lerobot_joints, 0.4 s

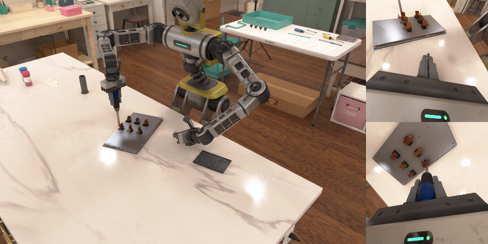R joints 90 31 -91 92 -90 88 -25, 472 -111 932, 1 1 -100, 100 -5 0, 31. L joints 61 65 -99 92 -25 54 -122, 363 189 817, -9 -89 -44, -98 16 -12, 2. Torso joints 394. Base. Camera 1246 1035 1683, -62 -56 -54, -67 74 0
{"right_j1.pos": 89.6, "right_j2.pos": 30.8, "right_j3.pos": -90.9, "right_j4.pos": 92.4, "right_j5.pos": -90.3, "right_j6.pos": 88.2, "right_j7.pos": -25.5, "right_grip.pos": 28, "left_j1.pos": 61.0, "left_j2.pos": 65.3, "left_j3.pos": -98.8, "left_j4.pos": 91.9, "left_j5.pos": -25.4, "left_j6.pos": 54.4, "left_j7.pos": -122.3, "left_grip.pos": 2, "t1.pos": 394.4, "forward.pos": 0.0, "left.pos": 0.0, "turn_left.pos": 0.0}

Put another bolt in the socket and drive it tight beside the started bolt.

{"right_j1.pos": 89.6, "right_j2.pos": 30.6, "right_j3.pos": -90.9, "right_j4.pos": 92.1, "right_j5.pos": -90.1, "right_j6.pos": 88.3, "right_j7.pos": -25.6, "right_grip.pos": 0, "left_j1.pos": 59.4, "left_j2.pos": 61.2, "left_j3.pos": -100.2, "left_j4.pos": 92.1, "left_j5.pos": -16.7, "left_j6.pos": 52.0, "left_j7.pos": -120.4, "left_grip.pos": 0, "t1.pos": 393.6, "forward.pos": 0.0, "left.pos": -0.1, "turn_left.pos": 0.0}
